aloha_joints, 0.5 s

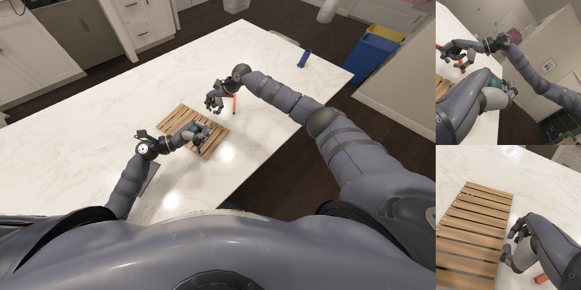R joints 61 19 -68 72 78 -63 8, 565 13 66, -37 14 -92, 70 69 -18, 4, tips 18 33 107, 18 61 108, 7 44 74, -10 41 66, -21 39 60. L joints -8 23 -15 120 101 -49 14, 358 8 190, -34 -94 1, -94 34 -9, 0, tips 36 -65 102, 20 -37 69, 5 -36 69, -9 -31 65, -21 -29 63. Torso joints 666. Base. Camera 113 -2 598, 47 -1 -88, -2 -100 0
[-0.132, 0.395, -0.268, 2.097, 1.770, -0.853, 0.238, 0.00, 0.036, -0.065, 0.102, 0.020, -0.037, 0.069, 0.005, -0.036, 0.069, -0.009, -0.031, 0.065, -0.021, -0.029, 0.063, 1.065, 0.333, -1.195, 1.263, 1.364, -1.102, 0.134, 0.04, 0.018, 0.033, 0.107, 0.018, 0.061, 0.108, 0.007, 0.044, 0.074, -0.010, 0.041, 0.066, -0.021, 0.039, 0.060, 0.666, 0.000, 0.000, 0.000]

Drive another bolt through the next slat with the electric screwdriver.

[-0.138, 0.383, -0.266, 2.074, 1.791, -0.860, 0.217, 0.00, 0.033, -0.072, 0.097, 0.022, -0.045, 0.055, 0.005, -0.045, 0.055, -0.010, -0.042, 0.053, -0.021, -0.041, 0.047, 1.066, 0.331, -1.195, 1.258, 1.366, -1.102, 0.131, 0.04, 0.018, 0.033, 0.107, 0.019, 0.060, 0.108, 0.006, 0.044, 0.074, -0.010, 0.041, 0.066, -0.021, 0.039, 0.060, 0.666, 0.000, 0.000, 0.000]
